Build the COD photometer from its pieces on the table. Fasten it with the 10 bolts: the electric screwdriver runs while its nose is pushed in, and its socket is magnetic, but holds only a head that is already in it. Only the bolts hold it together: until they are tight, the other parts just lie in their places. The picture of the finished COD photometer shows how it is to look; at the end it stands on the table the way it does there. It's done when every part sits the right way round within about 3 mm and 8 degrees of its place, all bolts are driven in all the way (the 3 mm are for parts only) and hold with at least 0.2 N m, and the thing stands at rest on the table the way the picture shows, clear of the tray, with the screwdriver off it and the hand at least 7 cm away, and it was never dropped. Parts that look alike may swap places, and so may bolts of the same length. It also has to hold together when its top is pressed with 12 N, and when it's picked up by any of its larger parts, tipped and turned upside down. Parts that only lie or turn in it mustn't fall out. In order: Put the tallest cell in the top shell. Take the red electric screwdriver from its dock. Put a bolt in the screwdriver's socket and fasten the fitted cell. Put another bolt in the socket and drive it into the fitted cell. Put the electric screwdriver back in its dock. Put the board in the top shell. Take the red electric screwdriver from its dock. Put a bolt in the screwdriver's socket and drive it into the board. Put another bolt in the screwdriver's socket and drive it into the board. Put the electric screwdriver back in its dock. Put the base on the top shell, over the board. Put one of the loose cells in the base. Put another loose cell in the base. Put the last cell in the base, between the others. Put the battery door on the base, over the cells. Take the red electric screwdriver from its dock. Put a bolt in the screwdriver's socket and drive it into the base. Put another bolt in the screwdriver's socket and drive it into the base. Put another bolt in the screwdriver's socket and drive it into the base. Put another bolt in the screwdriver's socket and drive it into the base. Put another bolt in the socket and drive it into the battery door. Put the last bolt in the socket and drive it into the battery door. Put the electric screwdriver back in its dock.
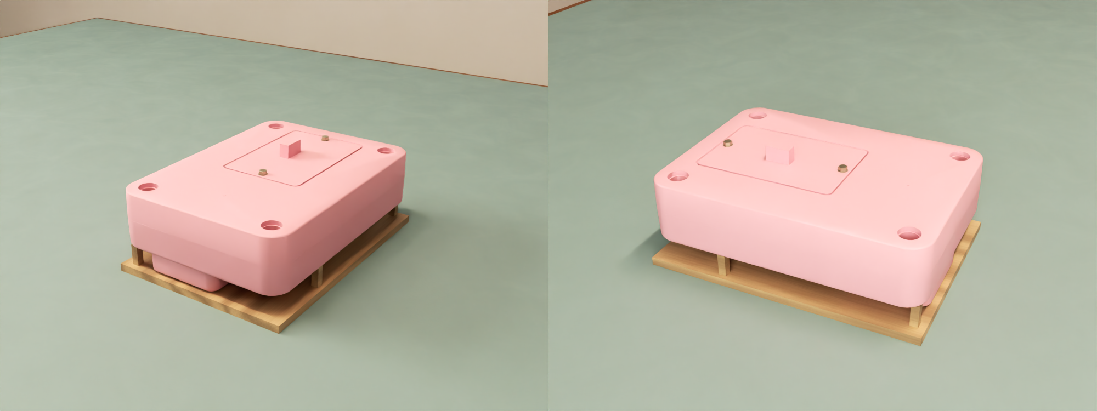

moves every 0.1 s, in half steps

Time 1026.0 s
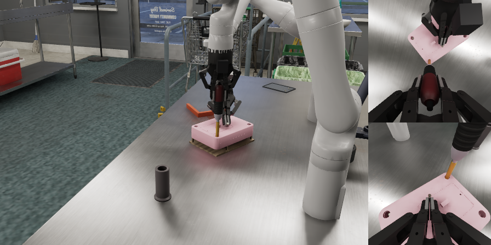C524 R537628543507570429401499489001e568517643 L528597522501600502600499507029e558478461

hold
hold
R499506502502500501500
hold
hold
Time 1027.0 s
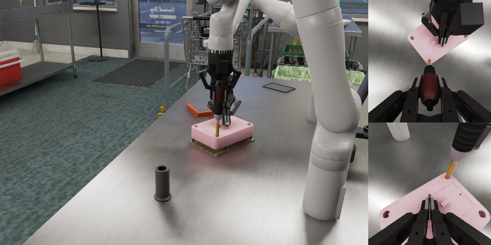C524 R537628543507570429401498488001e568517643 L528598522501600502600499507029e558478461

hold
hold
hold
L501512498
L501512498
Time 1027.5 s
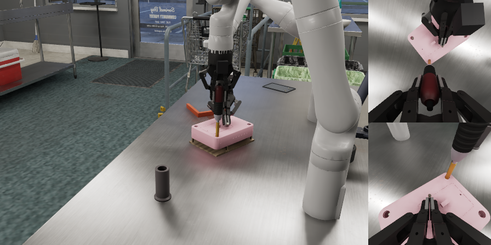C524 R537628543507570429401498488001e568517643 L528598523501600502600499507029e558478461

hold
L501514498
hold
hold
hold
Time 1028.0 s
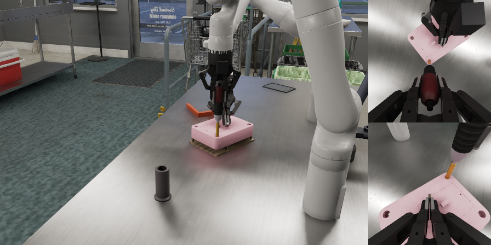C524 R537628543507570429401498488001e568517643 L528598523501600501600499507029e558478461

hold
hold
hold
hold
hold
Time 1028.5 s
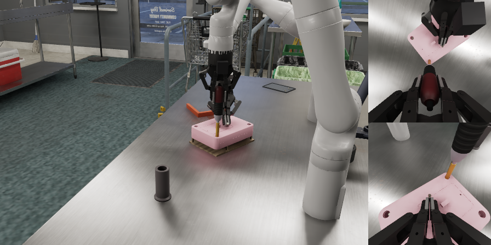C524 R537628543507570429401498488001e568517643 L528598523501600502600499507029e558479461

hold
hold
hold
hold
hold
